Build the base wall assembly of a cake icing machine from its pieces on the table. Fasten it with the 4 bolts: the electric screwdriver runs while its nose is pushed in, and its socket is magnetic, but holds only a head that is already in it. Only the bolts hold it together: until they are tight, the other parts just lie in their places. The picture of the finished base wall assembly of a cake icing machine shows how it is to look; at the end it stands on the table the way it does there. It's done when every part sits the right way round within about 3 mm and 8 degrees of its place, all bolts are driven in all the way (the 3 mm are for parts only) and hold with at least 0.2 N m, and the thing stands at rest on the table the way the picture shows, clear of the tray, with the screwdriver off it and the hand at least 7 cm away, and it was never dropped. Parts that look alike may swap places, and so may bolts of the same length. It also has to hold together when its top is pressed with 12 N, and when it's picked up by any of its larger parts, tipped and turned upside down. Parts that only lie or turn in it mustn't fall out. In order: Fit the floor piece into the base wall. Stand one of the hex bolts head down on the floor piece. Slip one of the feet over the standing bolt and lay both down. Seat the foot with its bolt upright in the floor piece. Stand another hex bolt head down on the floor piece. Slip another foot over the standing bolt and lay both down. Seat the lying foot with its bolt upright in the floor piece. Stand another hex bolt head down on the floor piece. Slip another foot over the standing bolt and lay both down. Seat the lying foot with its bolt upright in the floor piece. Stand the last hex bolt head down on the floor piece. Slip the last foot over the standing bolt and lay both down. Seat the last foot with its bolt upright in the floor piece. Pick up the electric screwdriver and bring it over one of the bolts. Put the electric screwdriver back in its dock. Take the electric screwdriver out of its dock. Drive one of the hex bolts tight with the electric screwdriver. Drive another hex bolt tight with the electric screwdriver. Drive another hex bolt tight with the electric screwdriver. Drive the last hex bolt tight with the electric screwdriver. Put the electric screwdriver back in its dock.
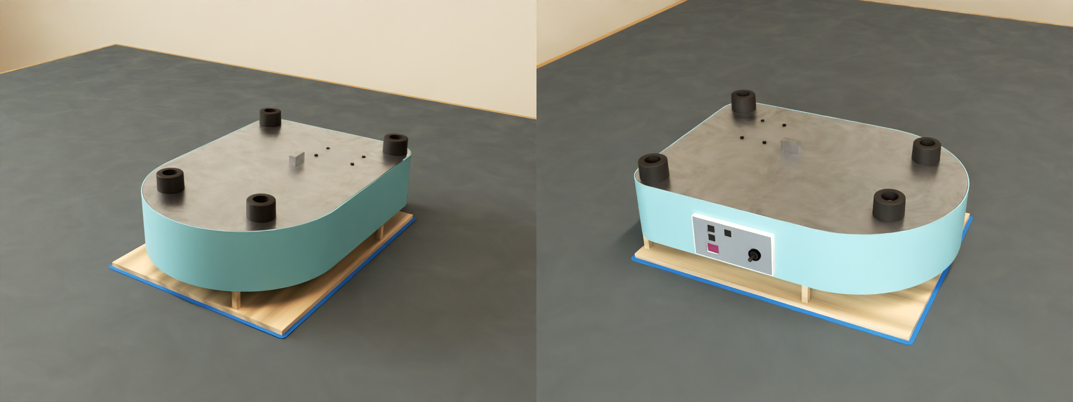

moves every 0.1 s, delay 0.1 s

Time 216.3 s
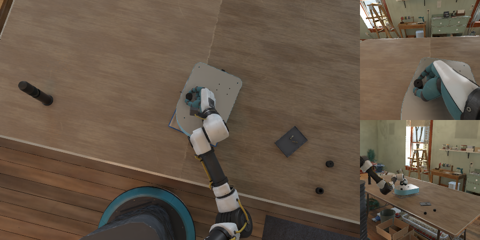C579 R509785326440575528540498592011t516528624i515564626m507544565r490542557l478541552e544762211

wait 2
R499499499
hold
R499500499
R500501499
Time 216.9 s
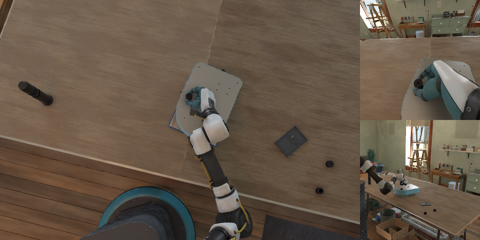C579 R509785326440575528540498592011t515528624i515564626m507544565r490542557l478541552e544762211

R500502499
R500503499
R500503499
R499503499
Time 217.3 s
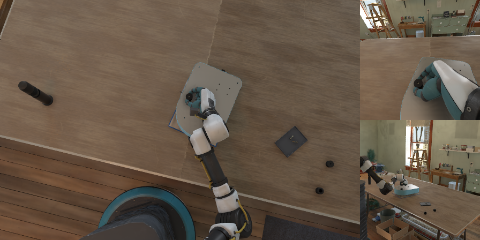C579 R510786326440575528540498592011t515528624i515564626m507544565r490542557l478541552e543762211

hold
R499500499
R499500499
hold
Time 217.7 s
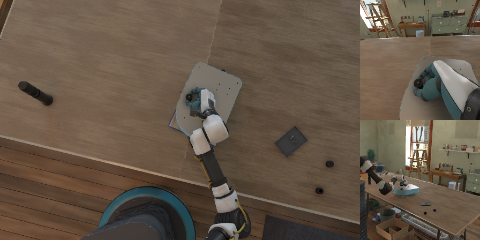C579 R509787326440575528540498592011t515528624i515564626m507544565r490542557l478541552e543763210

R499498499
hold
hold
hold
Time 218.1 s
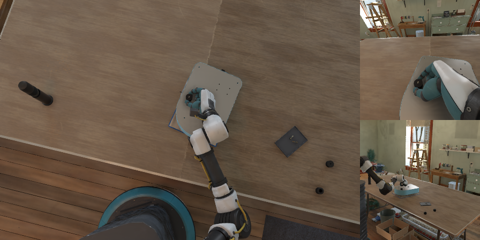C579 R509787326440575528540498592011t516528624i515565626m507544565r490542557l478541552e543763210

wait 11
R500498499
R500496499501500499500
R497496501
R492496503500500498500
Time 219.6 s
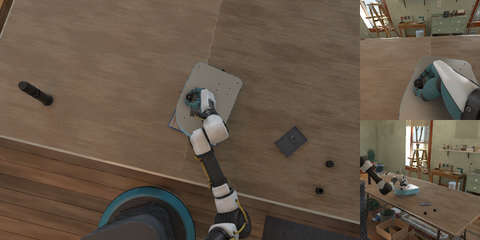C579 R510787326441575528540497592011t515528624i515565626m507544565r490542557l478541552e543763210

R486498505499500498500
R483497506499500497500
R484498505499500496500
R487497504499500495500
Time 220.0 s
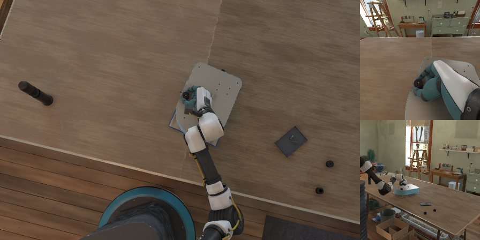C579 R505787328443577528540497592011t515528624i515565626m507544565r490542557l478541552e536766213

R490498503497500493500
R492497502495500489500
R493497501494500485500
R494497501493500483500
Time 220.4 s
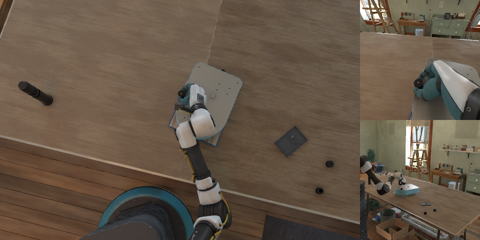C579 R502786329451583524540497592011t515528624i515565626m507544565r490542557l478541552e527769218

R494498502492500482500
R494498502492500482500
R494498501492500482500
R494498501492500481500
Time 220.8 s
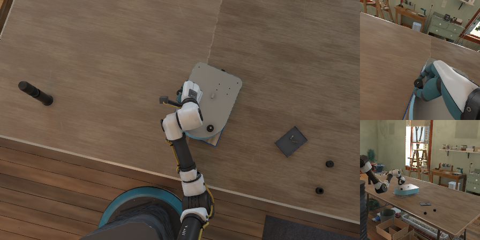C579 R500787330472595515539497592011t515528624i515565626m507544565r490542557l478541552e513771225

R494499501492500481500
R494500501492500481500
R494500501492500482500
R494500501492500482500
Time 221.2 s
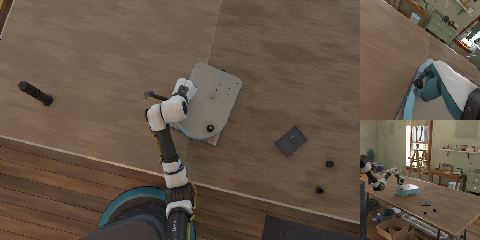C579 R499787330497600504538498593011t515528624i515565626m507544565r490542557l478541552e498770232

R495500501493500481500
R495500501493500481500
R495501501492500482500
R495502501492500482500
